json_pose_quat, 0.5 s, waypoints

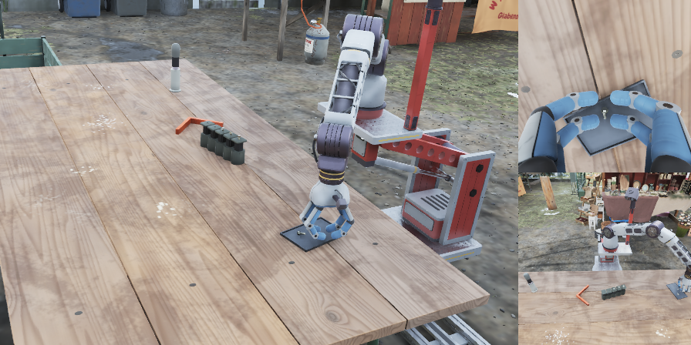R 784 568 781, 1 8 -100, 98 -21 -1, 15, tips 18 -15 131, 18 15 131, -18 15 131, -18 -16 131. Base. Camera 1531 1578 1544, -43 -79 -44, -89 44 7
{"arm": {"position": [0.784, 0.568, 0.781], "rotation": [0.029, -0.776, -0.629, -0.031], "gripper": 0.015, "thumb": [0.018, -0.015, 0.131], "index": [0.018, 0.015, 0.131], "middle": [-0.018, 0.015, 0.131], "ring": [-0.018, -0.016, 0.131]}, "base": [0.000, 0.000, 0.000]}

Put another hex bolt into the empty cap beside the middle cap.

{"arm": {"position": [0.784, 0.572, 0.767], "middle": [-0.018, 0.016, 0.131], "ring": [-0.018, -0.015, 0.131]}}
